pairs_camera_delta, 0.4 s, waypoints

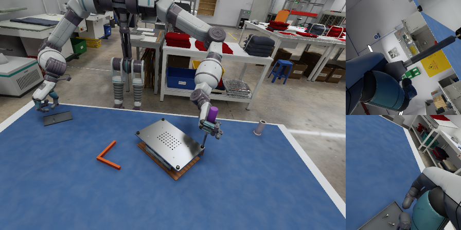R -714 -30 970, -10 80 60, -52 47 -71, 1, tips 24 43 133, 27 74 136, 8 54 92. L 221 75 709, 72 49 -50, 68 -31 67, 0, tips 48 -74 129, 29 -47 85, 8 -47 83. Base. Camera 1461, 10 -80 -60

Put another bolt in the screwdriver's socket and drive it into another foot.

R: position x=+0 y=+0 z=+0 grip=-1 thumb thumb_x=+0 thumb_y=+0 thumb_z=+0 index index_x=+0 index_y=+0 index_z=+0 middle middle_x=+0 middle_y=+0 middle_z=+0 | L: position x=-1 y=+2 z=+1 rotation rx=+0.3 ry=-0.2 rz=+0.3 thumb thumb_x=-2 thumb_y=-4 thumb_z=-2 index index_x=+2 index_y=-9 index_z=-14 middle middle_x=+0 middle_y=-10 middle_z=-10 | base forward=+0 left=+0 turn_left=+0.0
